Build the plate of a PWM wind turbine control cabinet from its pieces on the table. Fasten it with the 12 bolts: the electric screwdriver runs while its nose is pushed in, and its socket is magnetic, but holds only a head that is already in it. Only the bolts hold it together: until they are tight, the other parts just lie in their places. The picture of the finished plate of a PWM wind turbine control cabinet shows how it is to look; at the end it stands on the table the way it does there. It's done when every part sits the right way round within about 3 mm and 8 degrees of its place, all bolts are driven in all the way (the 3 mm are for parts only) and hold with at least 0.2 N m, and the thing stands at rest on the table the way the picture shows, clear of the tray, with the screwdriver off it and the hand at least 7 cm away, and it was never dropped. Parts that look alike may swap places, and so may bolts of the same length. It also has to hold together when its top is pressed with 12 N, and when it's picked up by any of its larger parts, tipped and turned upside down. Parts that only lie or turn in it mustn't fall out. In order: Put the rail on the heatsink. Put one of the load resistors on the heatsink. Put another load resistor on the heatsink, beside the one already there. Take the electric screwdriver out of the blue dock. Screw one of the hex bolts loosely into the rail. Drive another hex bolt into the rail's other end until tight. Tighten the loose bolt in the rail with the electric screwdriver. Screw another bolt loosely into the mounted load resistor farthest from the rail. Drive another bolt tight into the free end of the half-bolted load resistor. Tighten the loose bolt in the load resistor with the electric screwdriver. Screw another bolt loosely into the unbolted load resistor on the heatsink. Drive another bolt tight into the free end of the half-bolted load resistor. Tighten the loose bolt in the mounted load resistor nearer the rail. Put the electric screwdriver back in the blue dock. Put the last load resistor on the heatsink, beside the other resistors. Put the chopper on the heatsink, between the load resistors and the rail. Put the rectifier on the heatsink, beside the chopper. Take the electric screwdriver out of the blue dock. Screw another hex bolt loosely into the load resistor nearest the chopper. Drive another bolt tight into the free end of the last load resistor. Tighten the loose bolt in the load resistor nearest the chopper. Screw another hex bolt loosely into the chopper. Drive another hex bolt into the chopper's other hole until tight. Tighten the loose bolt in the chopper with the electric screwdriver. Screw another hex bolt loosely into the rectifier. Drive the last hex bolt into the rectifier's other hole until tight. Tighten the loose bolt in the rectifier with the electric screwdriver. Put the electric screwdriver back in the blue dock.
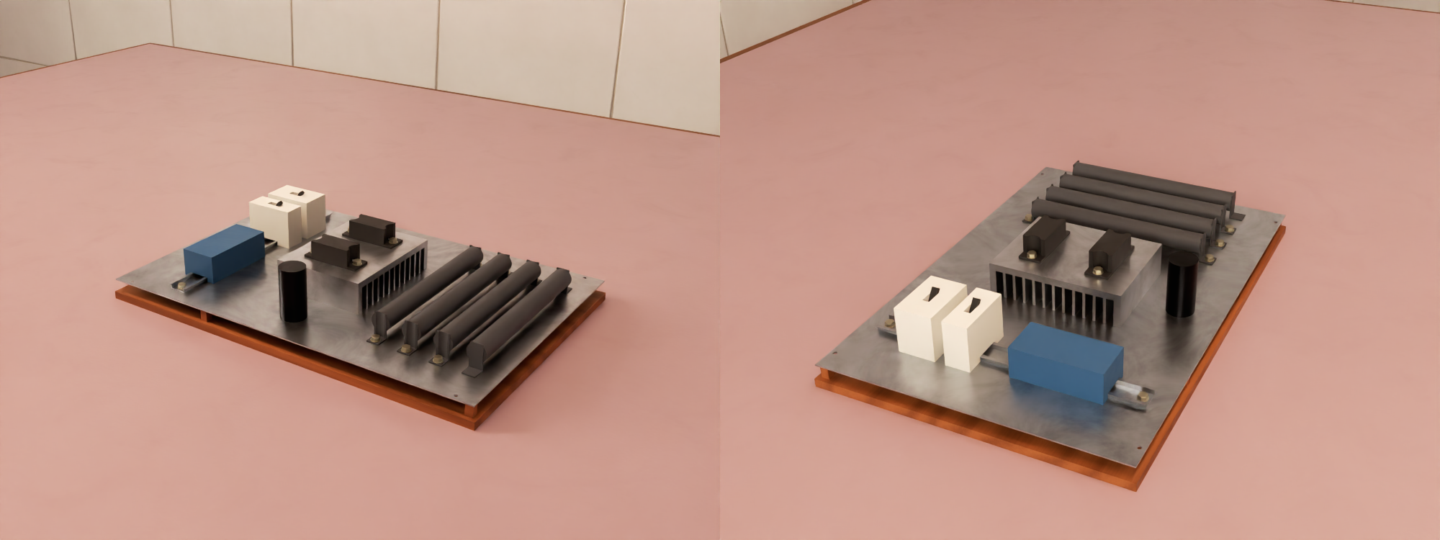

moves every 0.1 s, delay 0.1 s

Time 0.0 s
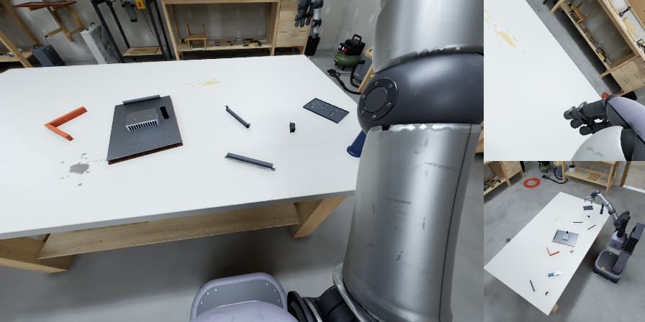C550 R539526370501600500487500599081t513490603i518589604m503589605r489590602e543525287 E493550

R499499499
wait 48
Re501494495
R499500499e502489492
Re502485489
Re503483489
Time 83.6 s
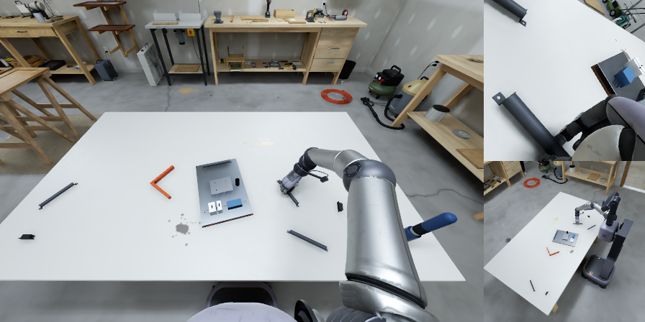C550 R554669345506600504412507453004t513527605i513551606m506537562r491534556e569578300 E500550

Rt500505498i500494498m500500499r500500498
Rt501506498m500500497
Rt501507498i501494498r500500497
Rm500500497
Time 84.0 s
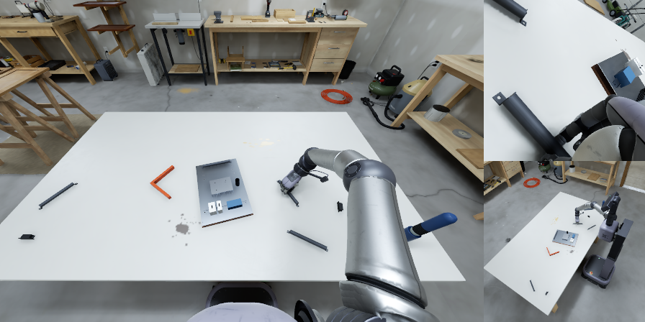C550 R554669345506600504412507453003t513528604i513551606m506537561r491534554e569578300 E500550

Rm500500497r500500498
Ri501494498r500500498
R499498499m500500497r500500498
R499495499r500501498
R499492499
R499487499r500501499
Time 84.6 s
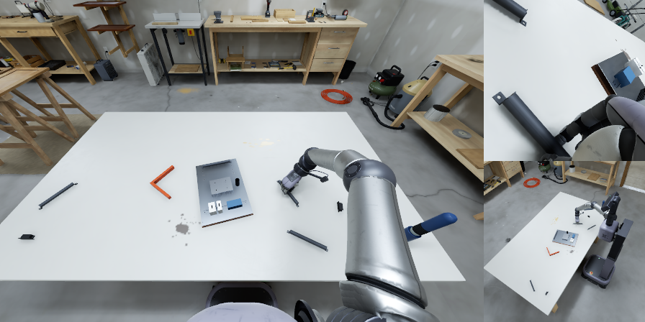C550 R554669345506600504412507453003t513528604i513550605m506537556r491534551e569578300 E500550

R498482499
R499478500
R499476499
R499479499500500501500
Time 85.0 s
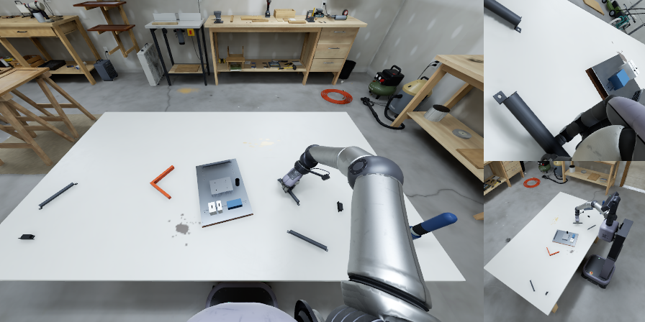C550 R554664345506600504412507453003t513528604i513550605m506537556r491535550e570574299 E500550

R499484499
hold
hold
hold
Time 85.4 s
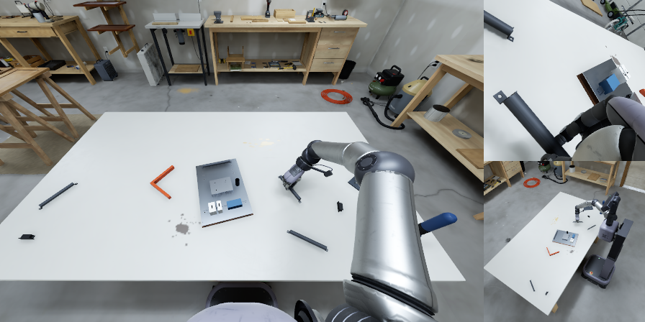C550 R554659345505600504412506453003t513528604i513550605m506537556r491535550e571571299 E500550

hold
hold
hold
hold
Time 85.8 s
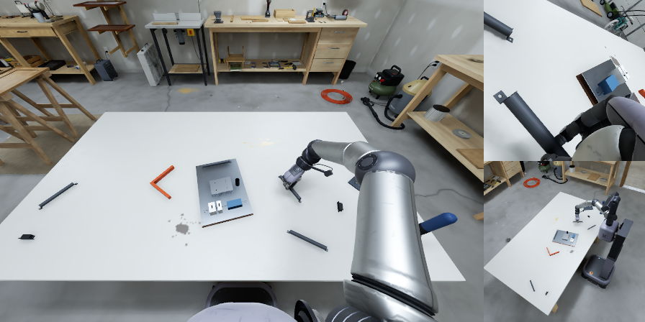C550 R554659345505600504412506453003t513528604i513550605m506537556r491535550e571570299 E500550

hold
hold
hold
hold
hold
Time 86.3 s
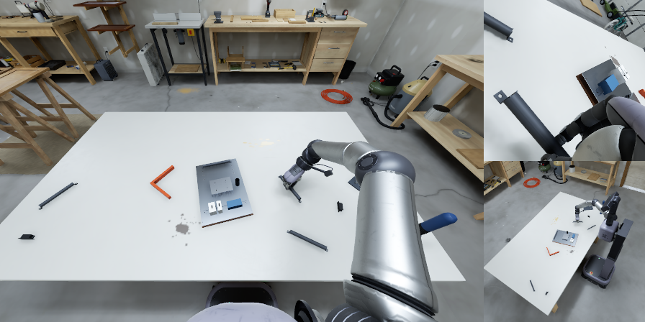C550 R554659345505600504412506453003t513528604i513550605m506537556r491535550e571570299 E500550

R499497499
R499496499
R499488499
R500480499
R499473499
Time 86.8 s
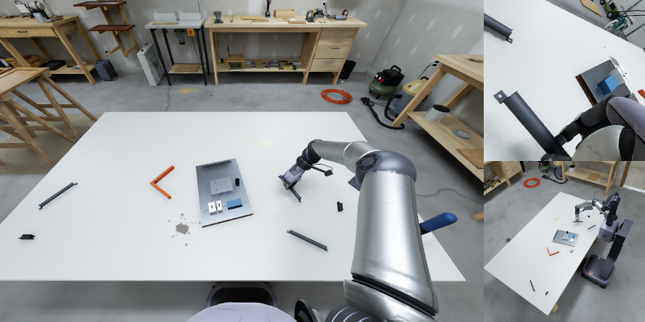C550 R553658345505600504412506453003t513528604i513550605m506537556r491535550e571570298 E500550

R499472499
R499477499
R499485499
R499492499
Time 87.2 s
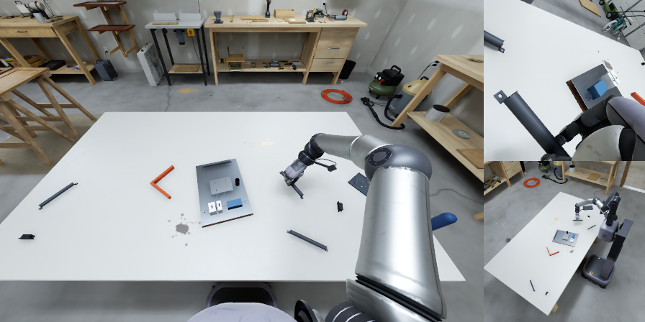C550 R554650345505600504412506453003t513528604i513550605m506537556r491535550e572564297 E500550

hold
hold
hold
Rt500505499
hold
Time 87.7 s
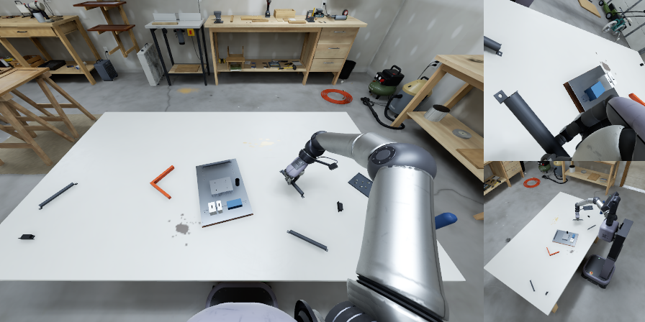C550 R554649345505600504412506453003t513528604i513550605m506537556r491535550e572563296 E500550

Rt500506499
B500501500
B500506500
R499498499t501506498 B500514500
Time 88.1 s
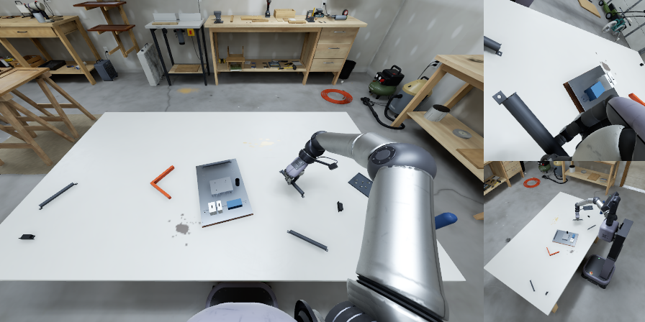C550 R553649345505600504412506453003t513528605i513550605m506537556r491535550e572563297 E500550

B500523500
B500531500
B500539500
B500547500
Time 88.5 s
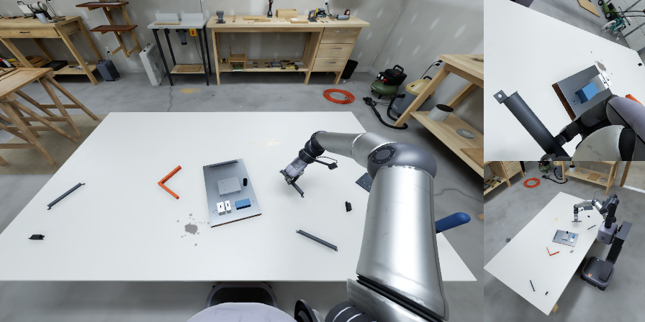C550 R553649345505600504412506453003t513528604i513550605m506537556r491535550e574563297 E500550

B500553500
B500558500
B500562501
B500566501
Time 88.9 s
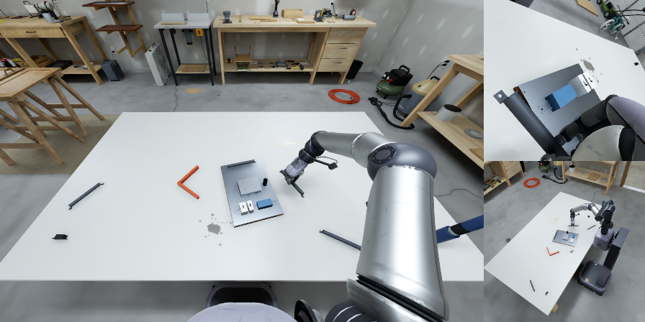C550 R553648345505600504412506453003t513528604i513550605m506537556r491535550e575563296 E500550

B500569500
B500570500
B500569500
B500568500
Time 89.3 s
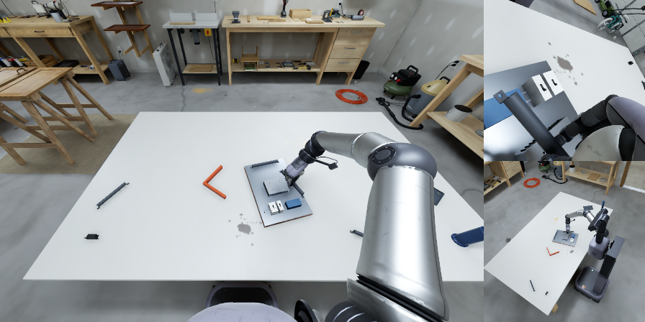C550 R554648345505600504412506453003t513528604i513550605m506537556r491535550e576563296 E500550

B501566500
B501563500
B500559500
B499553500
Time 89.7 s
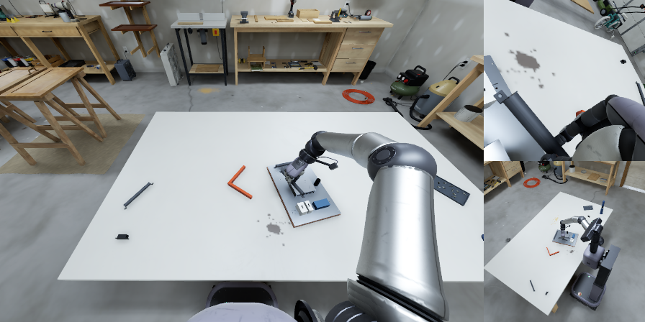C550 R554649345505600504412506453003t513528604i513550605m506537556r491535550e576563296 E500550

B500547500
B500540500
B500532500
B500524501
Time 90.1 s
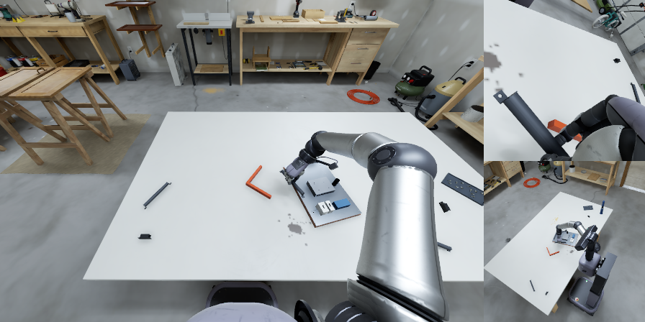C550 R554648345505600504412506453003t513528604i513550605m506537556r491535550e575563296 E500550

B500515501
B500506500
hold
hold
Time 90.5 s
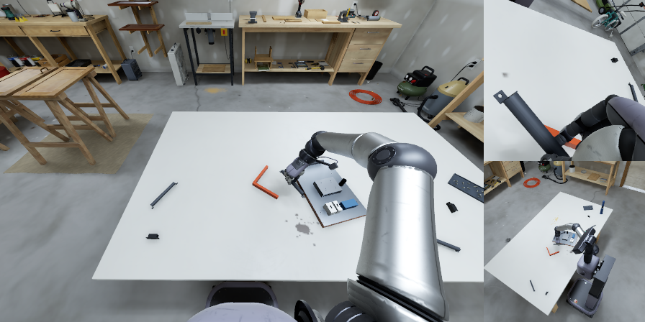C550 R554648345505600504412506453003t513528604i513550605m506537556r491535550e573563297 E500550

hold
hold
hold
hold
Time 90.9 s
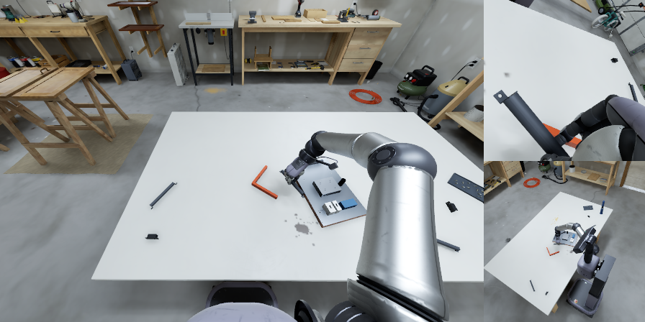C550 R554648345505600504412506453003t513528604i513550605m506537556r491535550e572563296 E500550

hold
hold
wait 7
R500499500500501500500
R502499501500504500500
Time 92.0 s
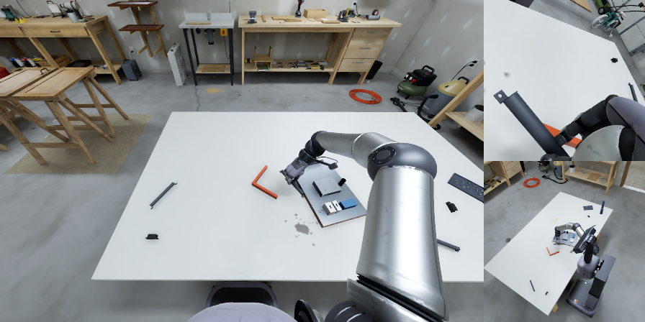C550 R554648345505600504412506453003t513528604i513550605m506537556r491535550e572563296 E500550

R504500504500508500500
R508501507500513501500
R512502510500518501500
R515502512500521502500
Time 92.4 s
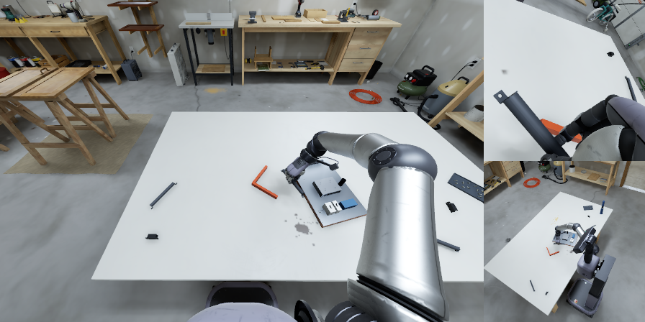C550 R555649347505600504409506459003t513528604i513550605m506537556r491535550e573564296 E500550

R517502513500523501500
R517503514500524501500
R517503514500525501500
R517503515500525502500
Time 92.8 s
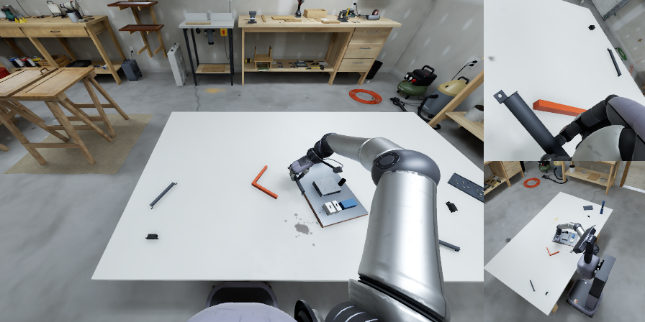C550 R560650351504600502402504482003t513528604i513550605m506537556r491535550e576567295 E500550

R517503515500526502500
R518503515500525502500
R518502515501525501500
R518503514501525501500
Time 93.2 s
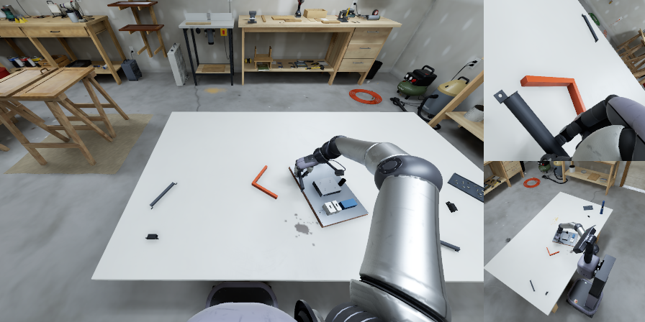C550 R566652355502600501401502510003t513528604i513550605m506537556r491535550e578569294 E500550

R518504514501525501500
R517504514501525501500
R517504514501525501500
R517503514501526501500
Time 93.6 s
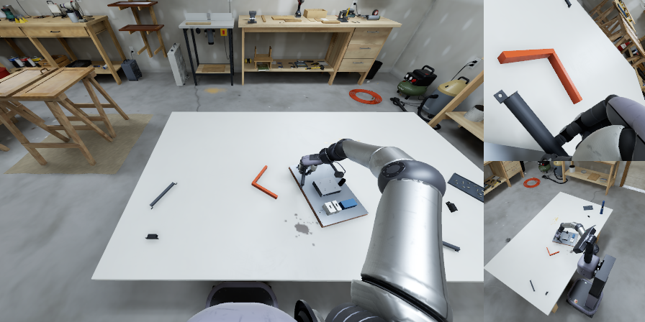C550 R571653360501600501407501537003t513528604i513550605m506537556r491535550e580571293 E500550

R518503514501526501500
R518503514501525501500
R518503514501525501500
R517503513502525501500
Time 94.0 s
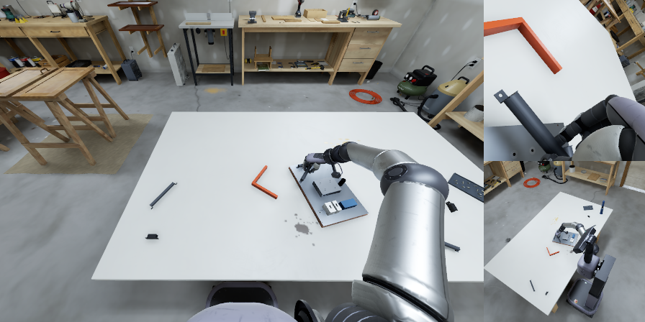C550 R577655365500600502421499562003t513528604i513550605m506537556r491535550e582572292 E500550

R516503513502525501500
R516503513502525501500
R516503514502525501500
R517502515502525501500
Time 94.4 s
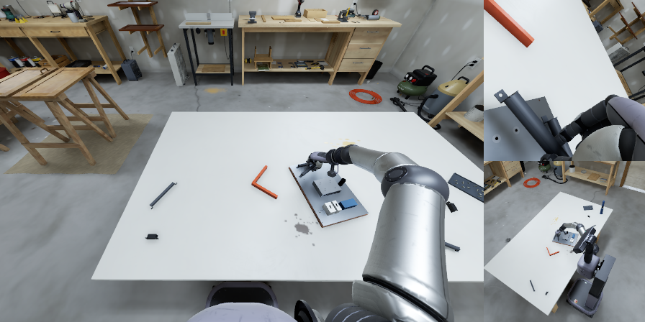C550 R583657370500600503441497581003t513528604i513550605m506537556r491535550e583573292 E500550

R516502514501524501500
R514502512501521501500
R511501510501517500500
R507500506501512500500
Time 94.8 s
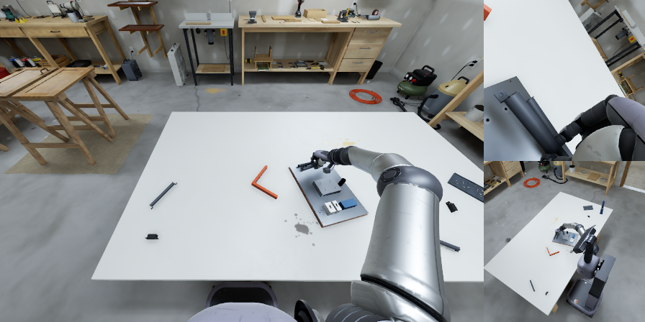C550 R588658374499600505464495593003t513528604i513550605m506537556r491535550e581575293 E500550

R504500503
hold
R500499499
hold
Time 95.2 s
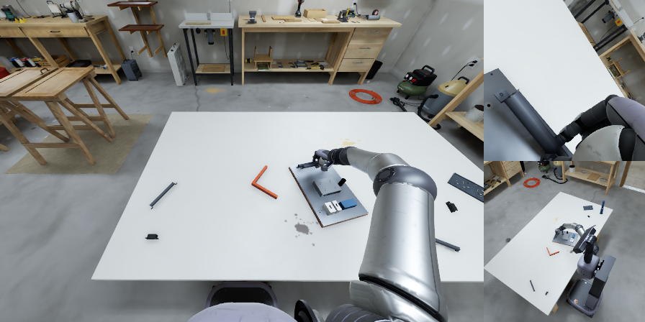C550 R590659376500600506474494596003t513528604i513550605m506537556r491535550e580575293 E500550

hold
hold
hold
hold
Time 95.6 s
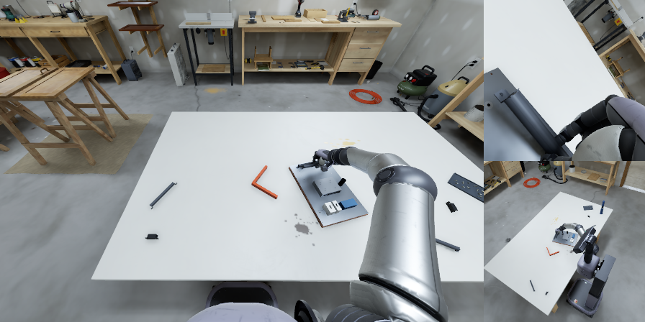C550 R590659376500600506474494596003t513528604i513550605m506537556r491535550e581575293 E500550

hold
hold
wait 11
Ri501495499
hold
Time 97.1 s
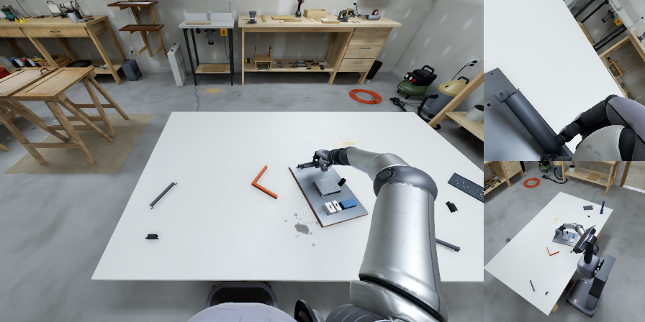C550 R590659376500600506474494596003t513528604i513550605m506537556r491535550e581575293 E500550

R498500499500501499500t500505499
R498502499501501498500m500500501
R497503500
R498504500501500497500i500496499r500500501
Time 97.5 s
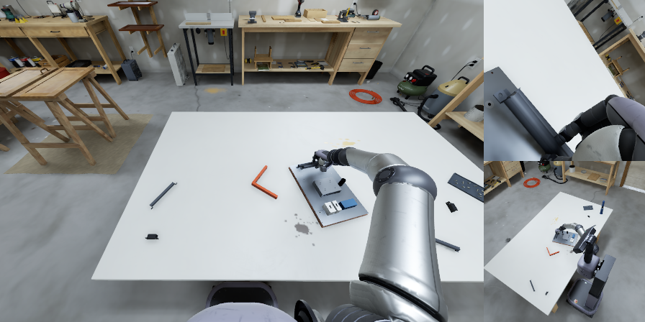C550 R590659376501600506475494597003t513528605i513550606m506537556r491535550e580575293 E500550

R499505500501500497500
R499505499501500497500t501505499
R498505499
R498504499501501498500
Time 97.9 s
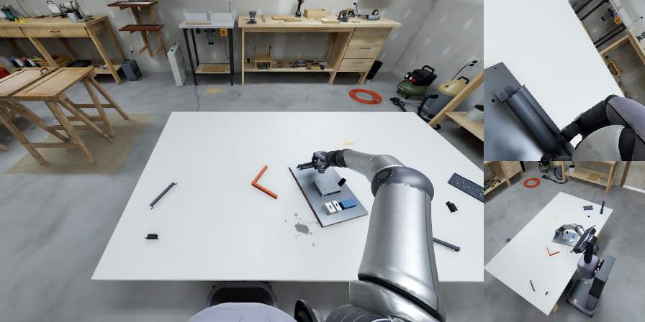C550 R590661376504600507475494597003t513528605i513551606m506537557r491535551e580576293 E500550

R498503499
R498502499
hold
hold
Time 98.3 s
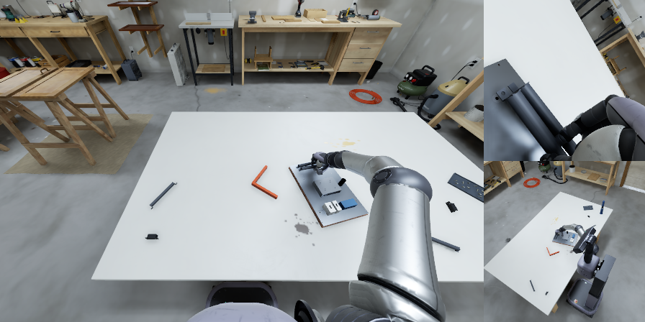C550 R590663376505600508475494597003t513528605i513551606m506537557r491535551e580577294 E500550

hold
hold
hold
Ri501495498
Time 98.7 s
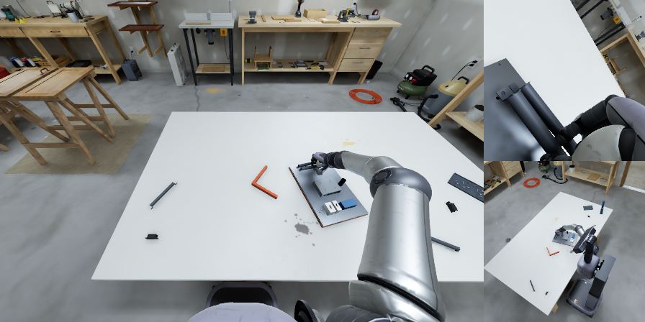C550 R589663376505600508475494597003t513528605i513551606m506537557r491535551e580577294 E500550

Rt500505498
hold
hold
hold
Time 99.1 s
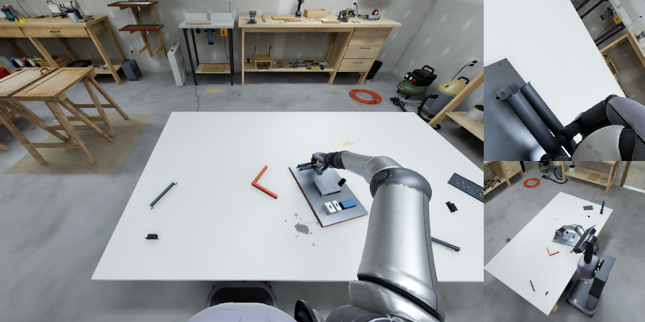C550 R590663376505600508475494597003t513528604i513551605m506537557r491535551e580577294 E500550

hold
hold
hold
hold
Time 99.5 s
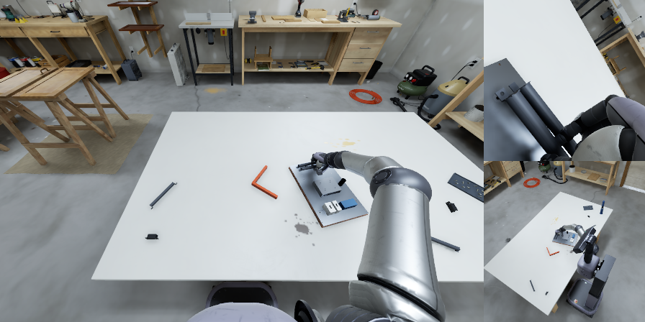C550 R590663376505600508475494597003t513528604i513551605m506537557r491535551e580577294 E500550

R500499500
R500500500
R499501500500499500500
R499501499
R499501499500499499500
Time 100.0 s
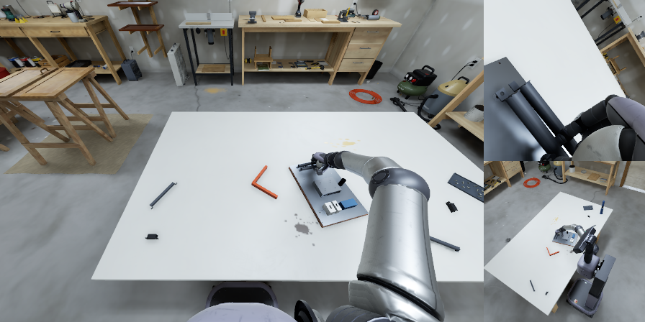C550 R590664376505600507475494597003t513528604i513551605m506537557r491535551e580578294 E500550

hold
R499500499t500504499i500496499
R499500499t500501500i500499500
Rt500499500i500501500
